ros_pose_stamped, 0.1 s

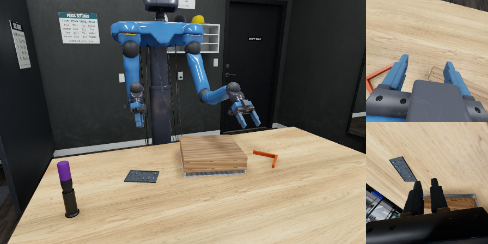R 426 -217 937, 52 0 -86, -74 50 -45, 18. L 755 284 996, 76 6 -64, 7 -100 0, 70. Base. Camera 1617 -306 1317, -92 27 -30, 28 96 -1
right_pose: {position: {x: 0.4260, y: -0.2170, z: 0.9374}, orientation: {x: -0.482, y: 0.834, z: -0.134, w: 0.232}}
right_gripper: {position: 0.0179}
left_pose: {position: {x: 0.7548, y: 0.2843, z: 0.9963}, orientation: {x: -0.906, y: -0.031, z: -0.422, w: 0.016}}
left_gripper: {position: 0.0698}
base: {forward: 0.0000, left: 0.0000, turn_left: 0.000}

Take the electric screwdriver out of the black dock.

right_pose: {position: {x: 0.4267, y: -0.2156, z: 0.9373}, orientation: {x: -0.482, y: 0.834, z: -0.135, w: 0.231}}
left_pose: {position: {x: 0.7555, y: 0.2858, z: 0.9952}, orientation: {x: -0.906, y: -0.031, z: -0.422, w: 0.014}}
base: {forward: -0.0095, left: -0.0279, turn_left: -0.046}
